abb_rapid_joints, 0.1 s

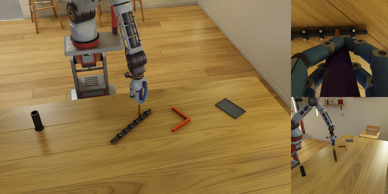R joints -25 46 110 7 24 -109, 681 235 142, 0 5 -100, -61 79 4, 0, tips 21 0 142, 18 9 146, -18 4 143, -18 -6 145. Torso joints 531. Base. Camera 1806 4 1125, -74 17 -64, 22 98 1
MoveAbsJ [-25.1,45.7,109.9,6.7,23.9,-108.8], vmax, fine, tool0;
g_MoveTo 0.0;
Set_thumb [21.2,0.2,142.5];
Set_index [18.4,9.2,145.9];
Set_middle [-18.4,4.2,143.2];
Set_ring [-18.4,-5.7,145.1];
Set_torso [530.6];
Set_base [0.0,0.0,0.0];

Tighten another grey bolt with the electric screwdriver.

MoveAbsJ [-25.0,46.3,109.7,6.6,23.5,-108.8], vmax, fine, tool0;
Set_thumb [17.1,18.2,129.9];
Set_index [18.4,-27.4,121.7];
Set_middle [-18.4,-24.0,123.6];
Set_ring [-18.4,27.8,121.9];
